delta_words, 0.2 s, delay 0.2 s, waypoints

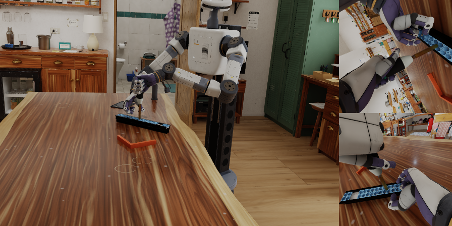R -146 517 1741, 43 70 -56, -79 0 -61, 21, tips 17 22 106, 17 72 107, 6 44 74, -10 40 66, -21 39 59. L -146 393 1664, -33 40 -85, 91 -11 -40, 0, tips 67 -95 78, 21 -32 80, 6 -27 65, -11 -25 58, -27 -27 53. Base. Camera 574, 1 28 96, 100 -5 0

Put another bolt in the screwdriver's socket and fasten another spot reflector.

R right 0 open 1t500500500i500500500m500500500l499500499 L down 5 near 2 tipnear 1t498500502i500500496m500496496r499496497l501500500
